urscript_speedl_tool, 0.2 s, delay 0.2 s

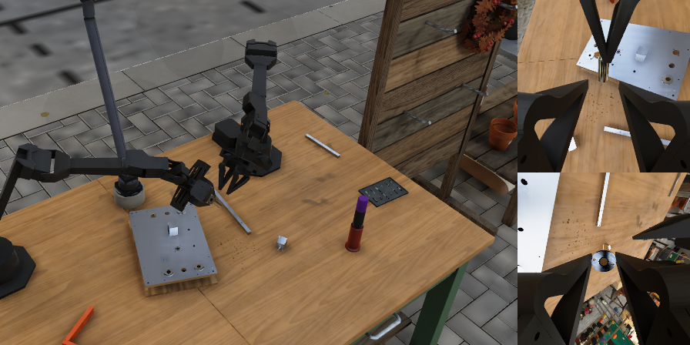R -56 1239 1406, 61 74 27, 48 -62 62, 27. L -13 1231 1446, -39 74 -55, -62 23 75, 36. Camera 2194, 4 63 78, 100 -7 0

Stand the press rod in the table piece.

speedl(in_tool([0.002, -0.003, 0.000, 0.02, 0.01, -0.01]), a=5) # right
rq_move(189) # right
speedl(in_tool([-0.003, -0.001, 0.000, 0.00, -0.02, 0.04]), a=5) # left
rq_move(77) # left
